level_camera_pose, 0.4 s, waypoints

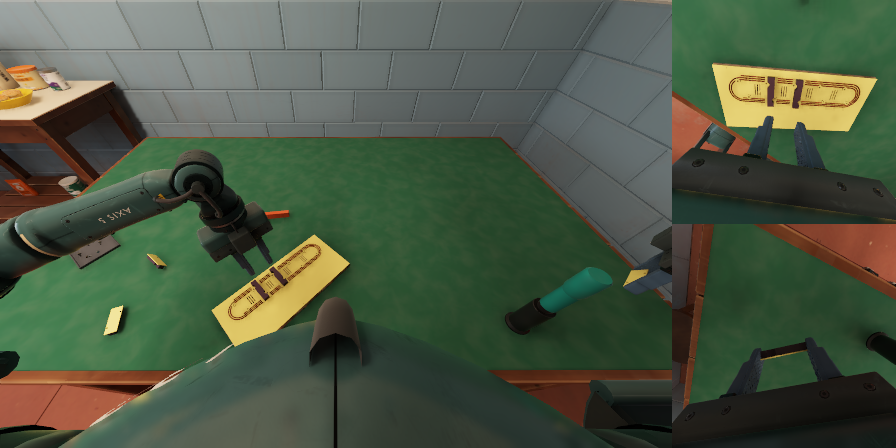R 611 406 221, 0 100 1, -81 1 -59, 58. L -161 399 251, 18 98 -9, 78 -9 61, 30. Base. Head 0 48. Camera 518, 0 74 67, 100 0 0
R653601305500600501419501441058 L460600313518598491578491561030 B500500500 E500500

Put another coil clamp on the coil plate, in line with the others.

R641588306500600500458500409048 L469585319551582473583463542030 E499500
